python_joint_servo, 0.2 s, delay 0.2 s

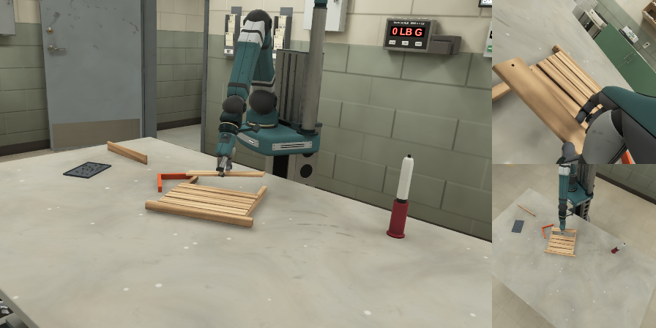R joints -48 21 125 -3 -1, 383 382 52, 0 -1 -100, 66 75 0, 20, tips 16 23 107, 17 71 107, 7 45 63. Torso joints 508. Base. Camera 905 1599 501, -42 -86 -29, -90 42 6
arm.servo_j([-0.841, 0.371, 2.174, -0.049, -0.013])
arm.gripper.move(0.020)
arm.move_thumb(0.016, 0.023, 0.107)
arm.move_index(0.017, 0.071, 0.107)
arm.move_middle(0.007, 0.045, 0.063)
torso.move(0.508)
base.move(0.000, 0.000, 0.000)

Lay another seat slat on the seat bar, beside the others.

arm.servo_j([-0.843, 0.456, 2.176, -0.136, -0.015])
arm.gripper.move(0.005)
arm.move_thumb(0.017, 0.034, 0.103)
arm.move_index(0.019, 0.061, 0.103)
